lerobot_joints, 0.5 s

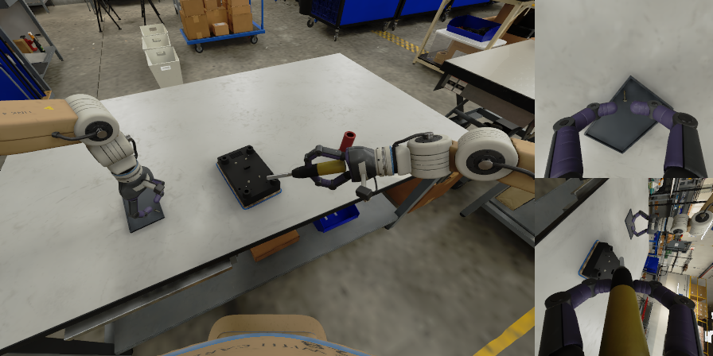R joints 73 52 -86 106 -24 13 66, 444 -93 187, 23 87 -44, 11 42 90, 22, tips 0 -21 129, 0 18 131. L joints 94 34 -118 78 -64 6 116, 445 333 27, 0 1 -100, -95 33 0, 16, tips 0 17 130, 0 -16 131. Torso joints 467. Base. Head 0 50. Camera 102 0 572, 64 0 -77, 0 -100 0
{"right_j1.pos": 72.9, "right_j2.pos": 52.1, "right_j3.pos": -85.6, "right_j4.pos": 105.7, "right_j5.pos": -24.2, "right_j6.pos": 13.3, "right_j7.pos": 66.4, "right_grip.pos": 18, "right_thumb_x.pos": 0.0, "right_thumb_y.pos": -21.4, "right_thumb_z.pos": 129.4, "right_index_x.pos": 0.0, "right_index_y.pos": 17.6, "right_index_z.pos": 130.7, "left_j1.pos": 93.6, "left_j2.pos": 34.4, "left_j3.pos": -117.6, "left_j4.pos": 78.2, "left_j5.pos": -64.2, "left_j6.pos": 6.3, "left_j7.pos": 115.7, "left_grip.pos": 13, "left_thumb_x.pos": 0.0, "left_thumb_y.pos": 16.8, "left_thumb_z.pos": 129.9, "left_index_x.pos": 0.0, "left_index_y.pos": -16.2, "left_index_z.pos": 130.7, "t1.pos": 467.3, "forward.pos": 0.0, "left.pos": 0.0, "turn_left.pos": 0.0, "pan.pos": 0.1, "tilt.pos": 50.0}

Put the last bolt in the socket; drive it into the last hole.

{"right_j1.pos": 49.9, "right_j2.pos": 40.9, "right_j3.pos": -86.3, "right_j4.pos": 106.6, "right_j5.pos": 7.4, "right_j6.pos": 4.7, "right_j7.pos": 52.6, "right_grip.pos": 6, "right_thumb_x.pos": 0.0, "right_thumb_y.pos": -2.3, "right_thumb_z.pos": 116.6, "right_index_x.pos": 0.0, "right_index_y.pos": -11.2, "right_index_z.pos": 111.6, "left_j1.pos": 94.4, "left_j2.pos": 34.7, "left_j3.pos": -117.3, "left_j4.pos": 78.9, "left_j5.pos": -64.8, "left_j6.pos": 6.4, "left_j7.pos": 116.0, "left_grip.pos": 13, "left_thumb_x.pos": 0.0, "left_thumb_y.pos": 16.6, "left_thumb_z.pos": 130.0, "left_index_x.pos": 0.0, "left_index_y.pos": -16.6, "left_index_z.pos": 130.6, "t1.pos": 462.3, "forward.pos": 0.0, "left.pos": 0.0, "turn_left.pos": 0.0, "pan.pos": 0.1, "tilt.pos": 50.0}
